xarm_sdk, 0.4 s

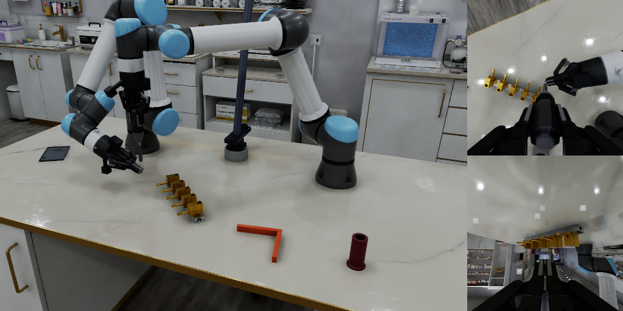R 419 -206 99, 0 90 -44, -100 0 0, 3. L 424 -182 281, 0 0 -100, -34 -94 0, 34. Camera 1453 545 674, -86 -33 -39, -36 93 1
right.set_servo_cartesian([419.2, -206.3, 98.9, -179.8, 64.0, -89.8])
right.set_gripper_position(26)
left.set_servo_cartesian([423.6, -182.0, 281.1, -179.9, 0.2, -20.2])
left.set_gripper_position(336)

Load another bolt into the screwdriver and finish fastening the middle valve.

right.set_servo_cartesian([419.1, -206.3, 98.9, -179.8, 64.0, -89.8])
right.set_gripper_position(3)
left.set_servo_cartesian([421.2, -183.8, 263.1, -180.0, 0.2, -20.2])
left.set_gripper_position(0)
